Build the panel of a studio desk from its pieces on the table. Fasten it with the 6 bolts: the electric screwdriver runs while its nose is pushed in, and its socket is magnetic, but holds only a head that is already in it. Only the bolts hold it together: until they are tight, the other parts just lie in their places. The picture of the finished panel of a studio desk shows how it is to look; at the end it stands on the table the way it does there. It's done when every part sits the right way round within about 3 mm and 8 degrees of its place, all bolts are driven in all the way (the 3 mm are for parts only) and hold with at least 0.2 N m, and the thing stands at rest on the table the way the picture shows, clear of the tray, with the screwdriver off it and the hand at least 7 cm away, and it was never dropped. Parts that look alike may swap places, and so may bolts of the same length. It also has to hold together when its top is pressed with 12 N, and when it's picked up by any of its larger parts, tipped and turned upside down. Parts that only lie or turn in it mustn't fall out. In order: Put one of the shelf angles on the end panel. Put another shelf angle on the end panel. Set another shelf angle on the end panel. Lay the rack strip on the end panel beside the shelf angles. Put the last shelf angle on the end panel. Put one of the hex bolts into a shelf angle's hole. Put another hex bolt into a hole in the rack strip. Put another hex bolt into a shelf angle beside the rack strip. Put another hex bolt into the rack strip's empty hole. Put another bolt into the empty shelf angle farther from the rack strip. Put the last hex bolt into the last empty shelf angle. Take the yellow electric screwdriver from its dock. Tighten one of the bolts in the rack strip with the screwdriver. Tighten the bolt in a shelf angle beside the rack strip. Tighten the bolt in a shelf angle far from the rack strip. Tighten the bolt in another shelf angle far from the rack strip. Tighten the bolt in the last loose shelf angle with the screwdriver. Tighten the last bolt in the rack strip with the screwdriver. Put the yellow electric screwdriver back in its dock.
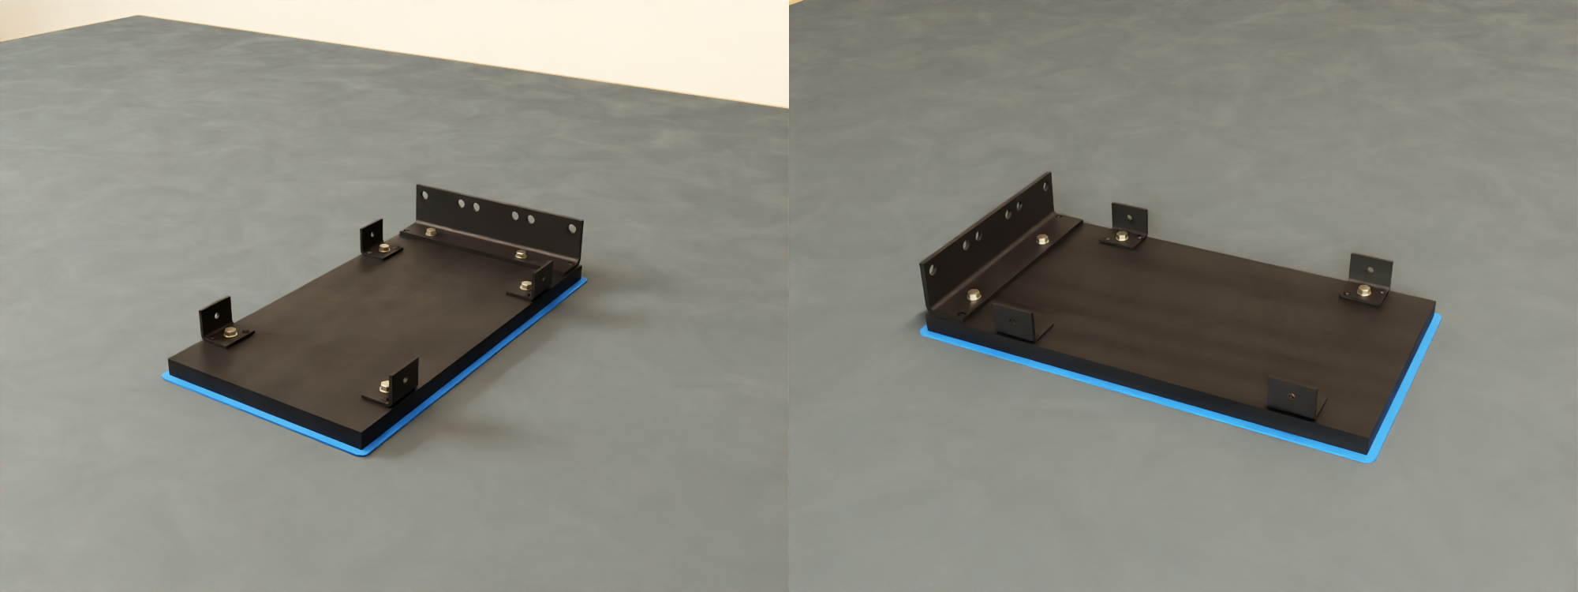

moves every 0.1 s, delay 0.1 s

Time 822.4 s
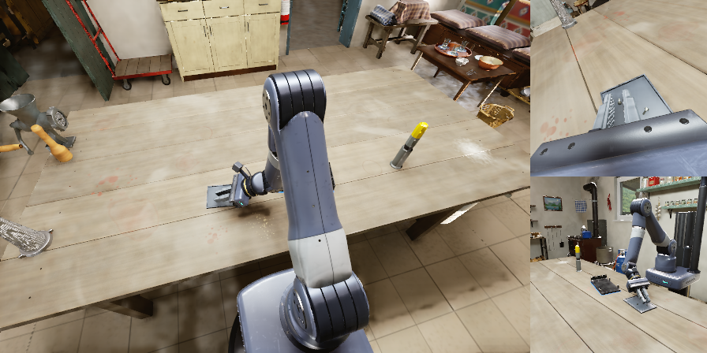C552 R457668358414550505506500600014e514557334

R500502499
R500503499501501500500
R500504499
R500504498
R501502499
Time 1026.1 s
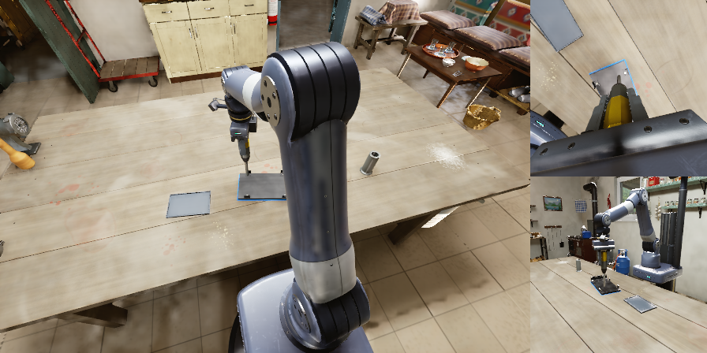C552 R484632382499600500507500600031e514538309

R500510509
R500510503
R501507500
hold
hold
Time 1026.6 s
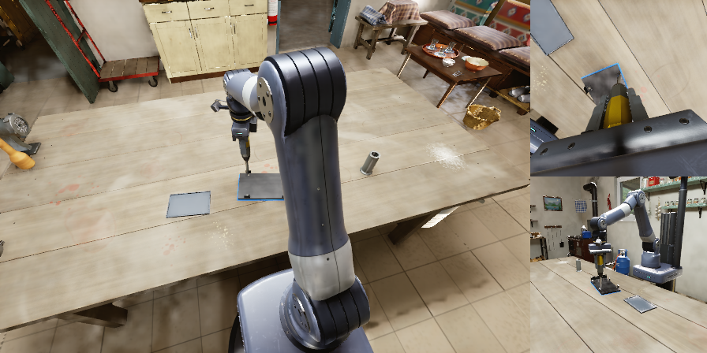C552 R483636386499600500507500600031e513541315

R501501499
hold
hold
hold
hold
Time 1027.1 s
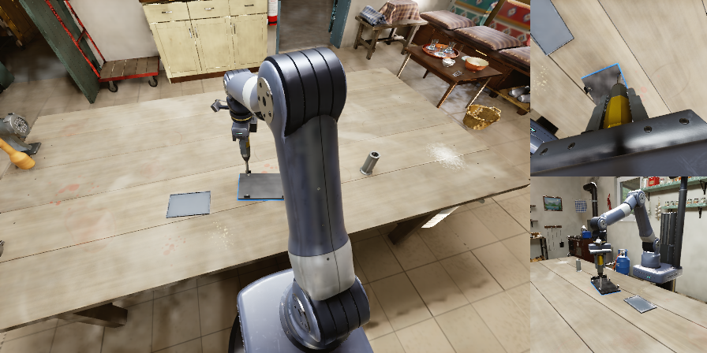C552 R483636386499600500507500600031e513541315

hold
hold
hold
hold
hold
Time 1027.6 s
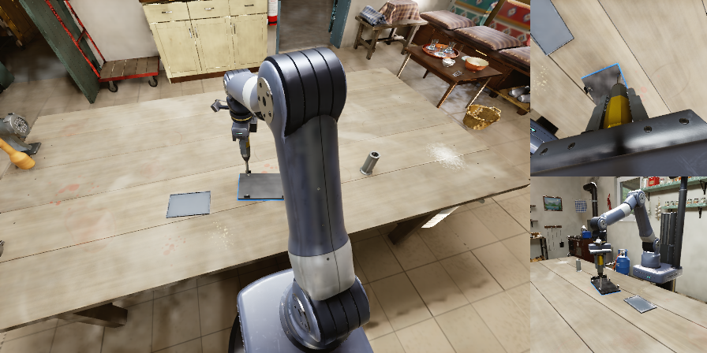C552 R483636386499600500507500600031e513541315

hold
hold
hold
hold
hold
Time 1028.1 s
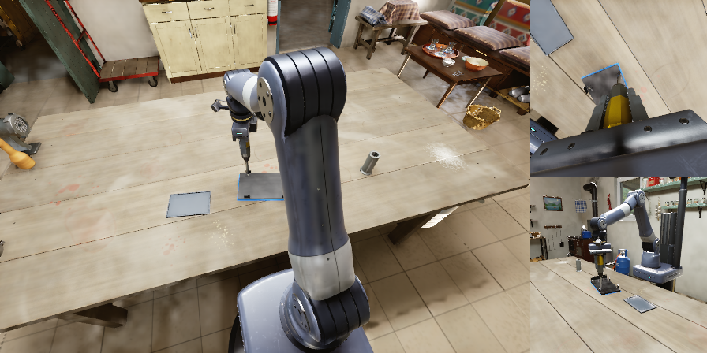C552 R483636386499600500507500600031e513541315

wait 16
R502499498
hold
R501498499
hold
hold
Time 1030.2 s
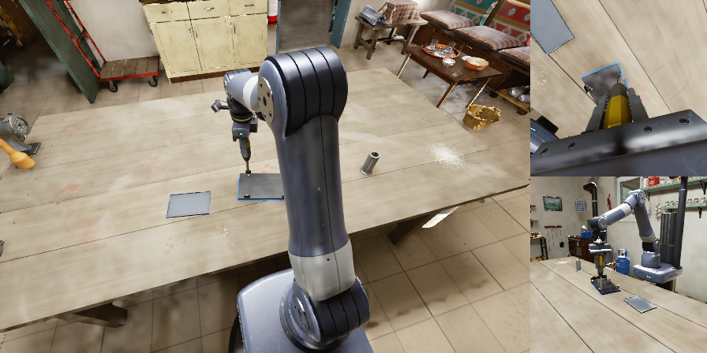C552 R484636386499600500507500600031e513541314

hold
R501500499
hold
R502501499
hold
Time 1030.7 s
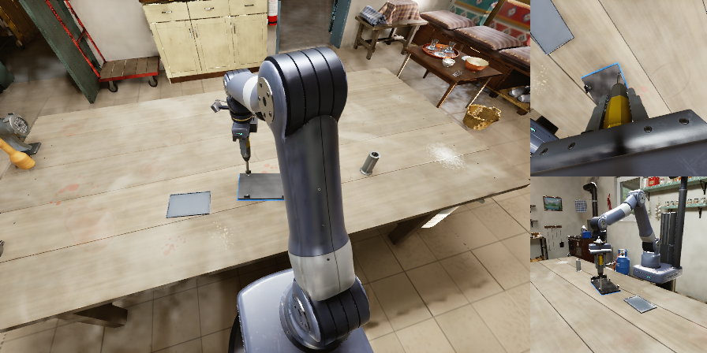C552 R484636386499600500507500600031e513541315

hold
R501501500
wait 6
R501503500
R501505500
R501505500
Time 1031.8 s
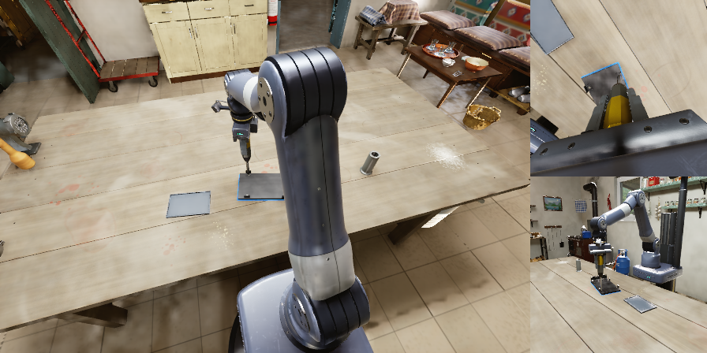C552 R484637386499600500507500600031e513541315

R500505499
hold
R501504500
R501505500
R501505500
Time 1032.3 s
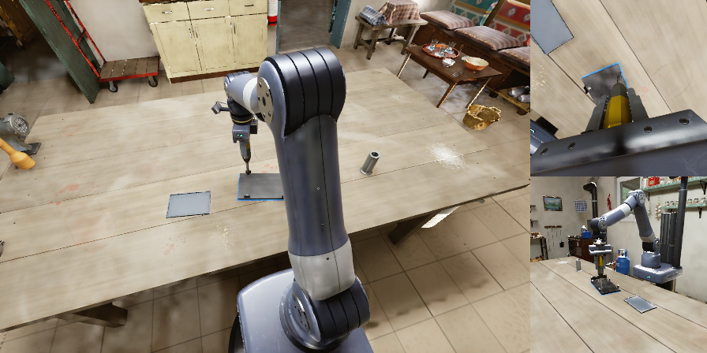C552 R484638386499600500507500600031e513541315

R501505500
R501506500
hold
R501506500
R501507500
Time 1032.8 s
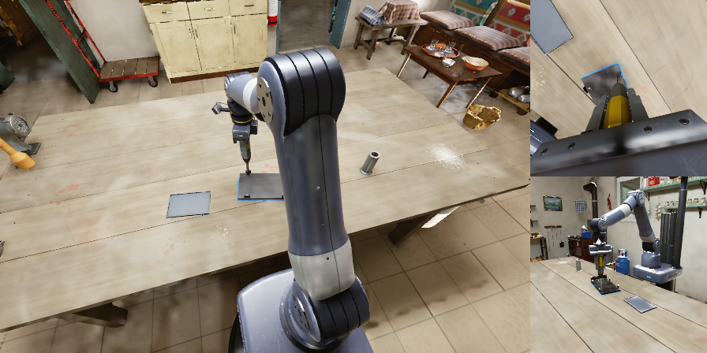C552 R484638386499600500507500600031e513541316

hold
hold
hold
hold
hold
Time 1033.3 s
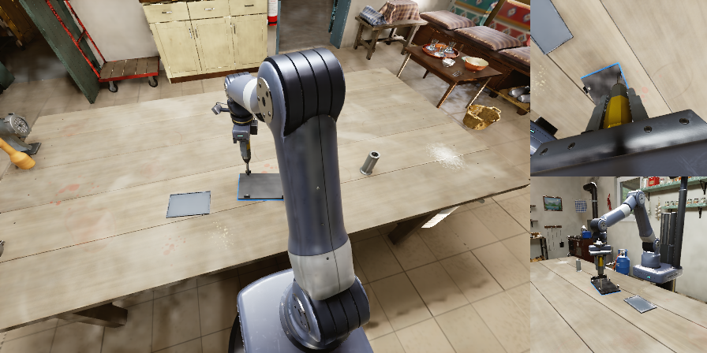C552 R484638386499600500507500600031e513541316

hold
hold
R501507500
hold
hold
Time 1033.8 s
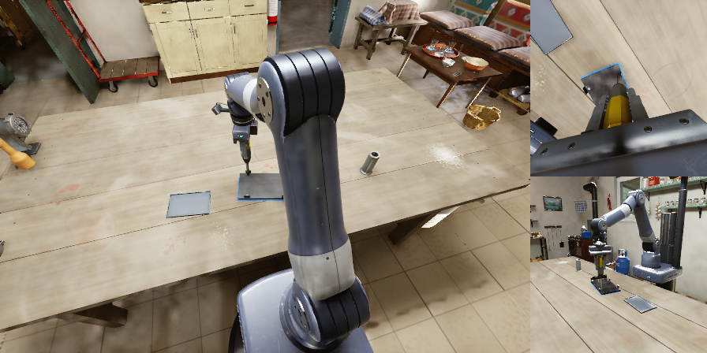C552 R484638386499600500507500600031e513541316

hold
hold
hold
R501507500
hold
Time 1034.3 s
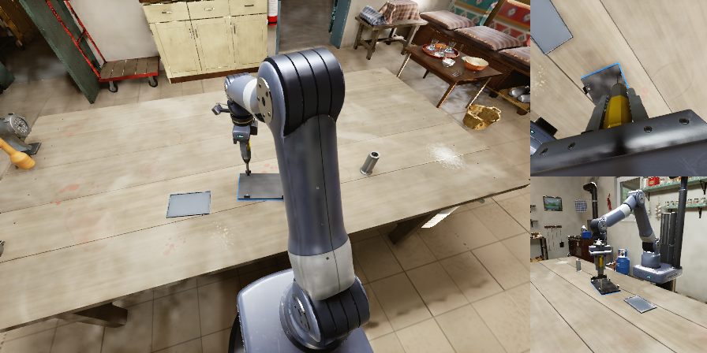C552 R484639386499600500507500600031e513542316

hold
hold
hold
hold
hold
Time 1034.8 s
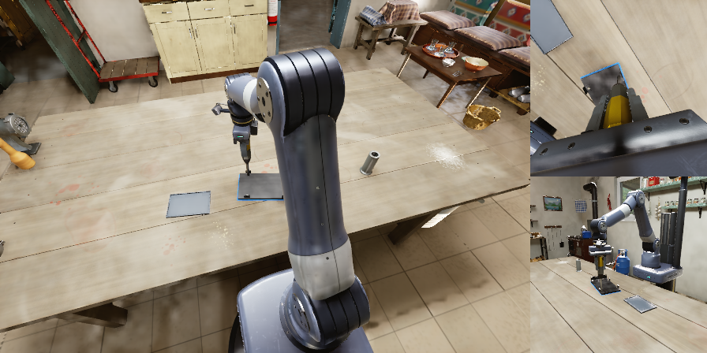C552 R484639386499600500506500600031e513542316

hold
R501507500
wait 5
R501505500
R500497500
R500489500
R500490499
hold
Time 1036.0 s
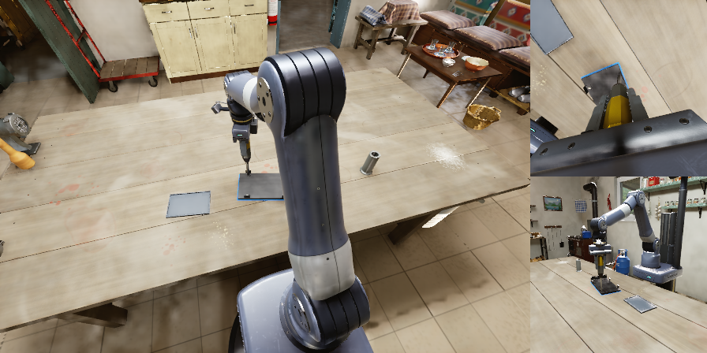C552 R484637385499600500507500600031e513541315

hold
hold
hold
hold
hold
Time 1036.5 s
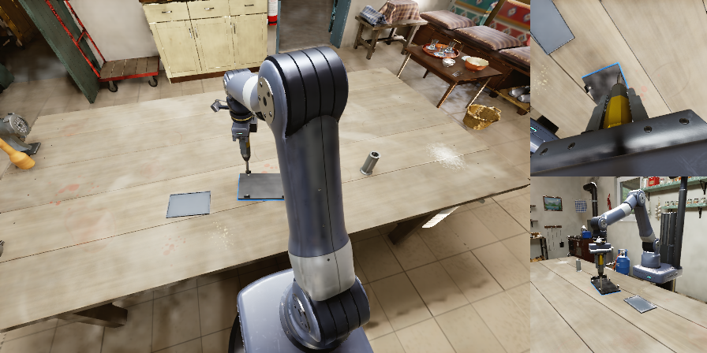C552 R484636385499600500507500600031e513541314

hold
hold
hold
hold
R501498500
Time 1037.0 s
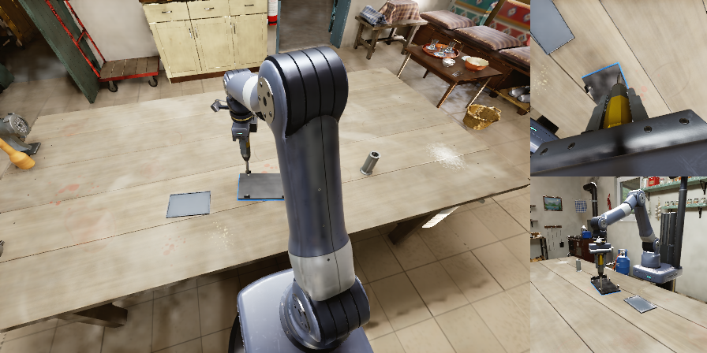C552 R484636385499600500507500600031e513541314

R504493500
R509487499
R522488499
R535493500
R544495501
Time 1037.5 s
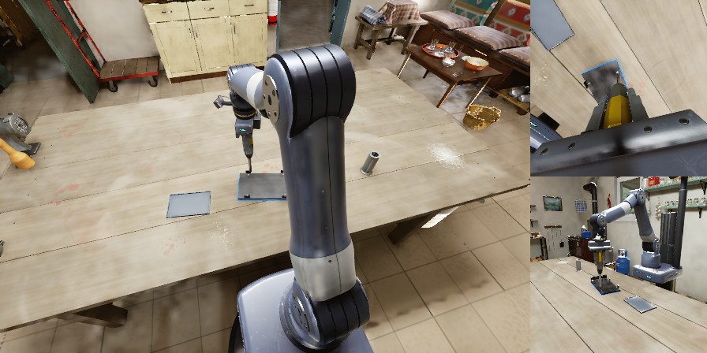C552 R486633386499600501507499600031e516539313

R547495500
R546496500
R542498500
R533503499
R524508499
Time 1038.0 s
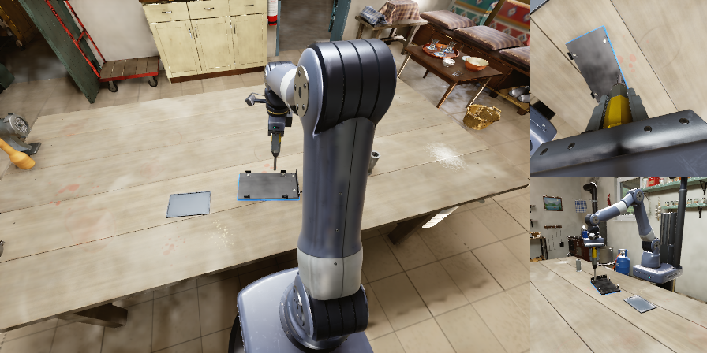C552 R512631386499600500507500600031e525536310

R512511499
R505511499
R501507499
hold
hold
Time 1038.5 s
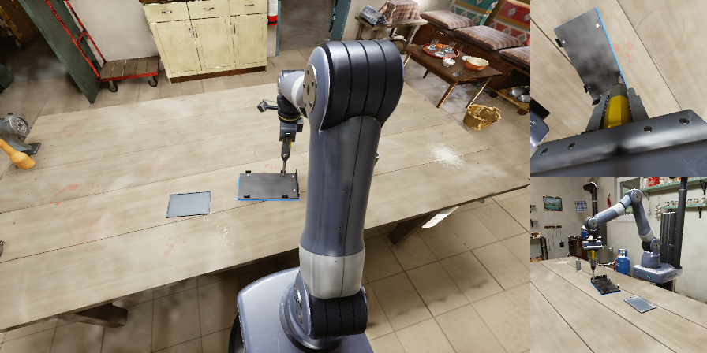C552 R518636386499600501507500600031e527537312

hold
hold
hold
hold
hold
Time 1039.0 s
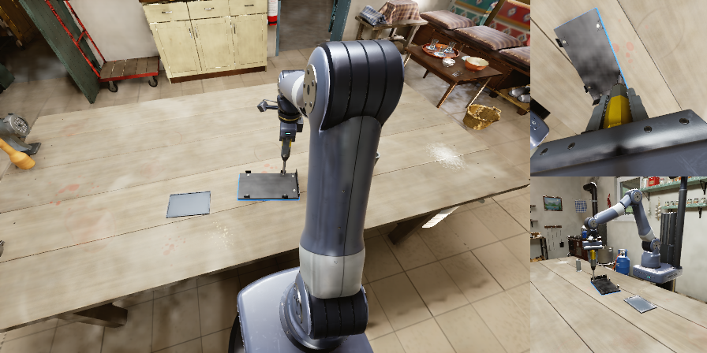C552 R518636386499600500507500600031e527537312

hold
hold
hold
hold
hold
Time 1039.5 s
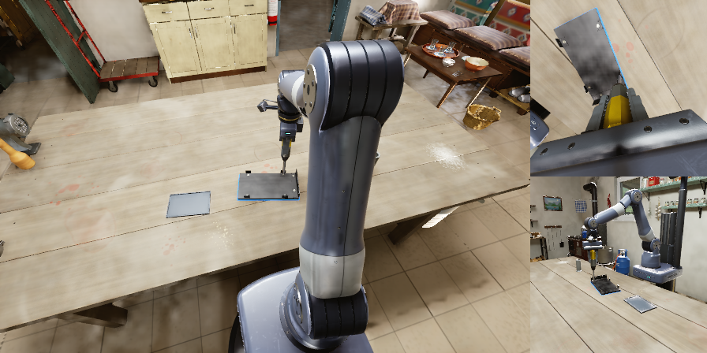C552 R518636386499600500507500600031e527537312

hold
hold
hold
hold
hold
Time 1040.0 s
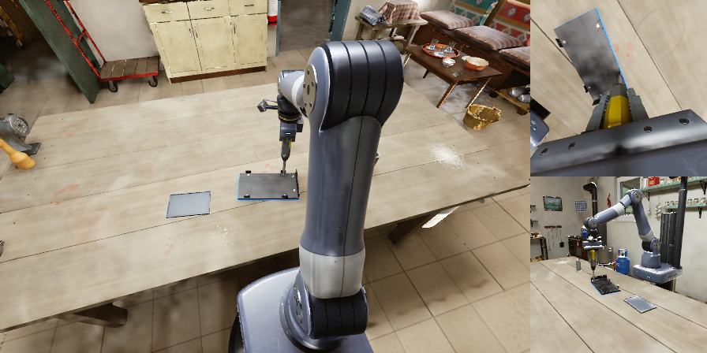C552 R518636386499600500507500600031e527537312

hold
hold
hold
hold
hold
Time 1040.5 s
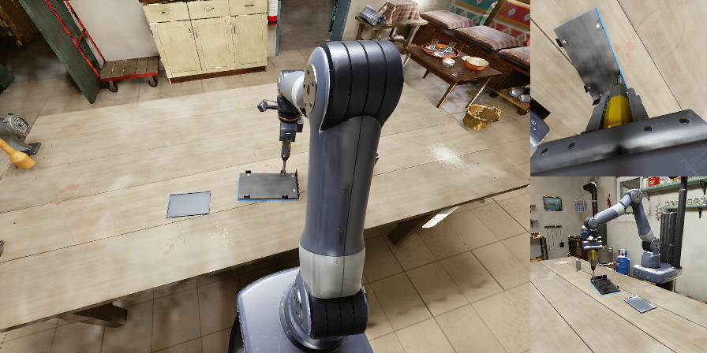C552 R518636386499600500507500600031e527537312

hold
hold
hold
hold
hold
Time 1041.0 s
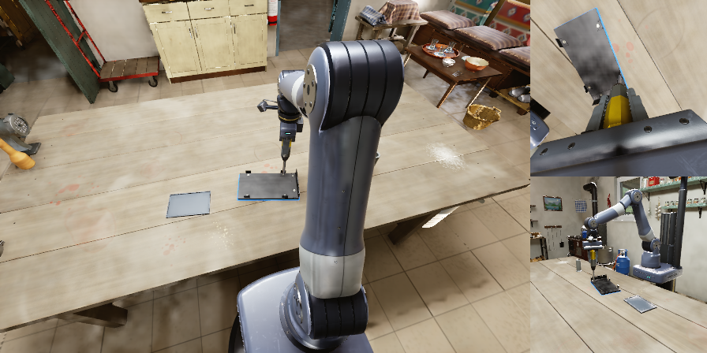C552 R518636386499600500507500600031e527537312

hold
hold
hold
hold
hold
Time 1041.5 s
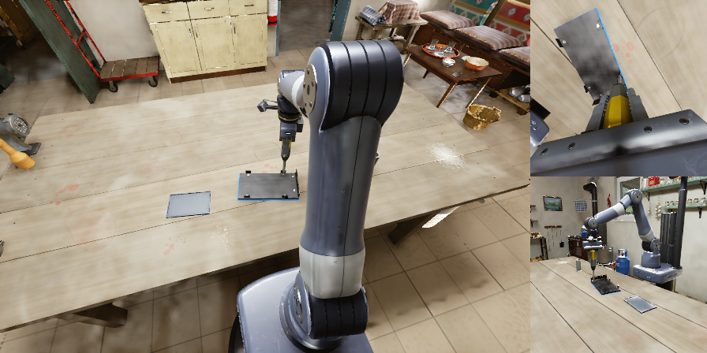C552 R518636386499600500507500600031e527537312

hold
hold
hold
hold
hold
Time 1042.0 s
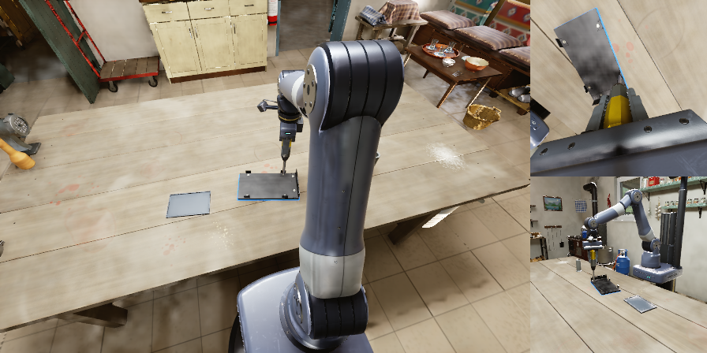C552 R518636386499600500507500600031e527537312

hold
hold
hold
hold
hold
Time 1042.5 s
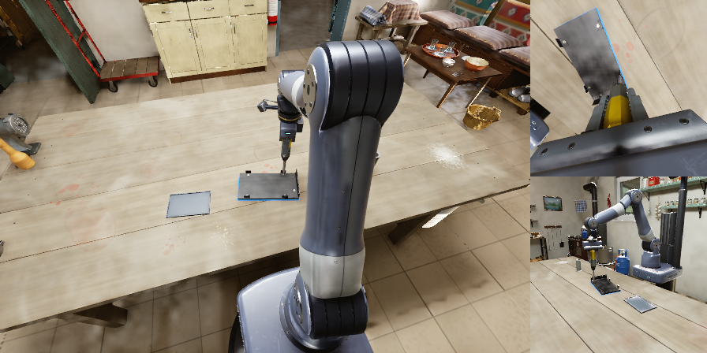C552 R518636386499600500507500600031e527537312

R501500499
R501499500
hold
R500498499
hold
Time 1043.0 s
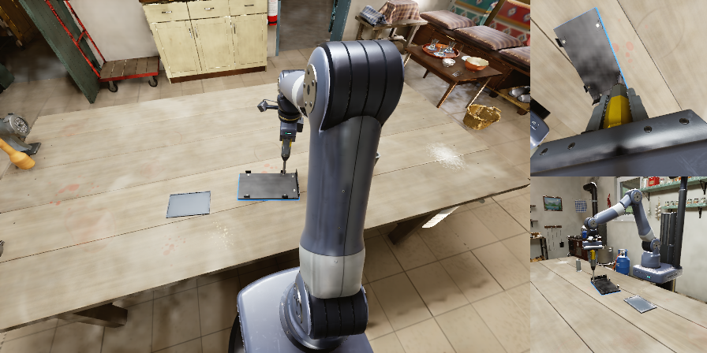C552 R518636386499600500507500600031e527537312

hold
R500499500
R499500500
R500500499
R501501499
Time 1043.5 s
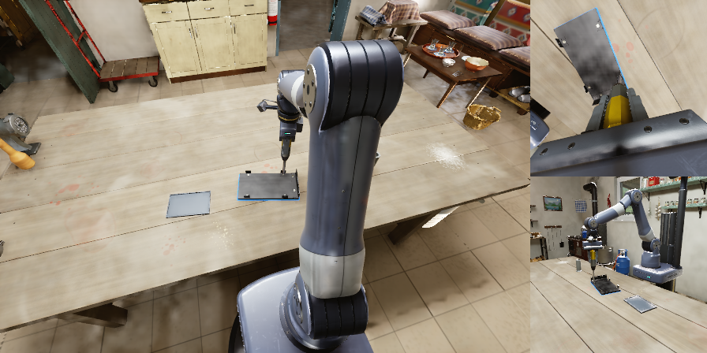C552 R518636386499600500507500600031e527537312

hold
hold
hold
hold
hold
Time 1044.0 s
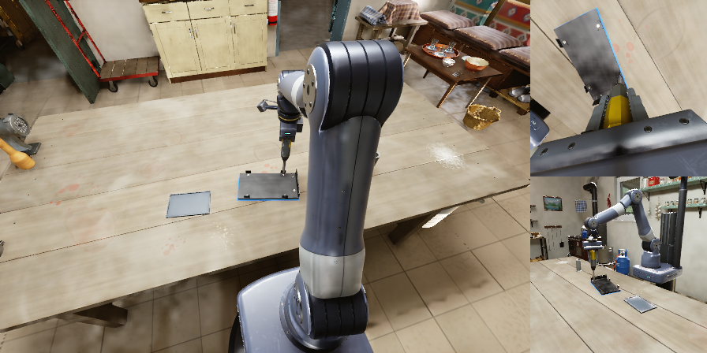C552 R518636386499600500507500600031e527537312

hold
hold
hold
R501502499
R501504499
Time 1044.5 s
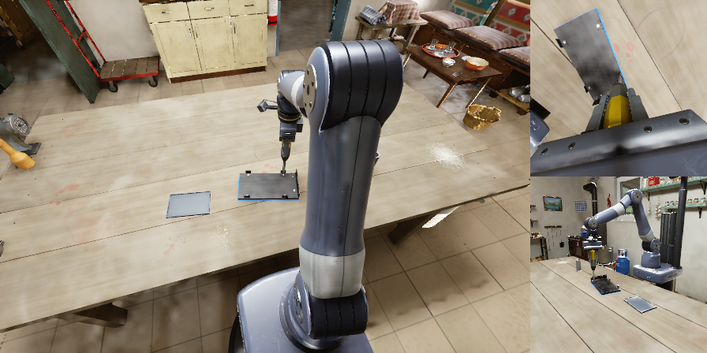C552 R518636386499600500507500600031e527537312

R500504499
R500504499
R500505500
hold
R501504500500500500500
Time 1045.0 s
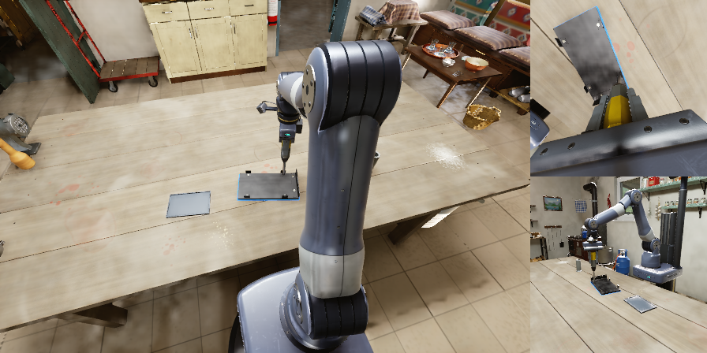C552 R518637386499600500507500600031e527537313

R501505500
hold
R501505500
hold
R501506500
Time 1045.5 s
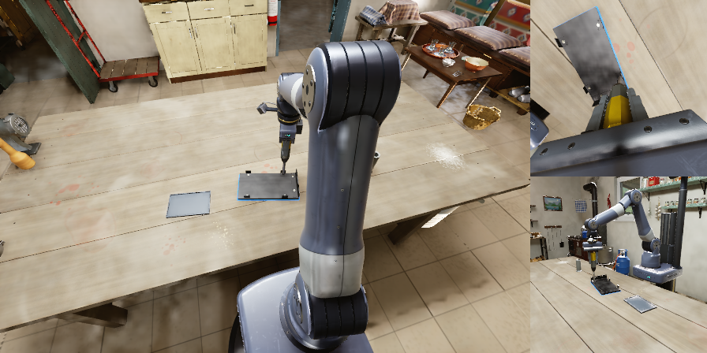C552 R518638386499600500507500600031e527538313

hold
hold
hold
hold
R501506500
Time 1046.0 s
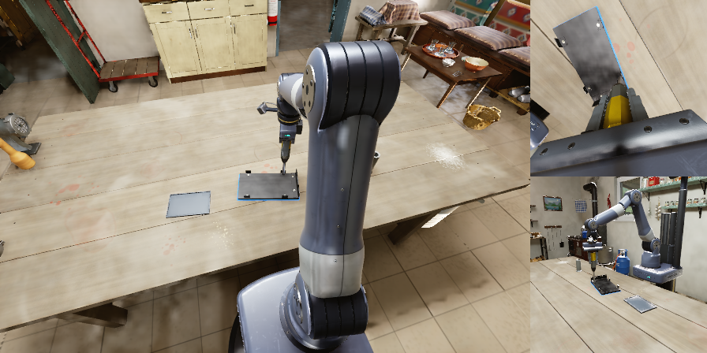C552 R518638386499600500507500600031e527538313

hold
hold
hold
R501506500
hold
